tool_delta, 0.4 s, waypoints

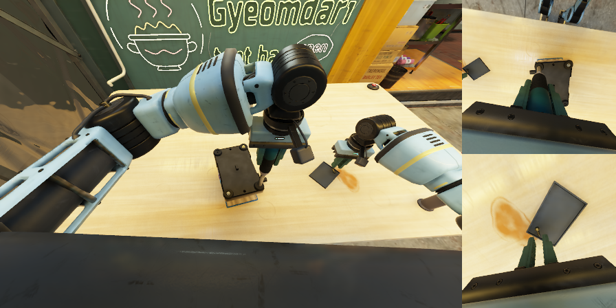R 442 537 350, 0 100 -1, -99 0 14, 15. L 93 321 225, 0 100 1, -100 0 4, 31. Base. Camera 579, 0 80 60, 100 0 0

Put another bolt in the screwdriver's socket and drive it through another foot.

R500500500 L500500505500500500469 B500500500
